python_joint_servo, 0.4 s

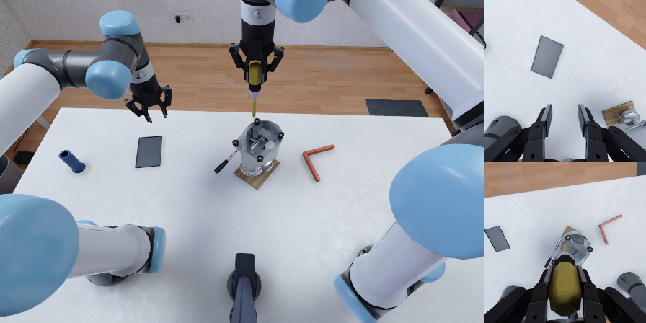R joints 31 10 71 80 89 38, 468 -14 402, -2 -1 -100, -13 -99 1, 34. L joints -1 -13 114 101 90 30, 448 290 261, 1 1 -100, 50 -86 0, 40. Camera -91 2 850, 53 2 -85, 3 -100 0
right.servo_j([0.545, 0.176, 1.237, 1.403, 1.562, 0.672])
right.gripper.move(0.034)
left.servo_j([-0.009, -0.232, 1.998, 1.770, 1.573, 0.518])
left.gripper.move(0.040)

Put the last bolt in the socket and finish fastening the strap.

right.servo_j([0.544, 0.168, 1.296, 1.455, 1.563, 0.672])
right.gripper.move(0.024)
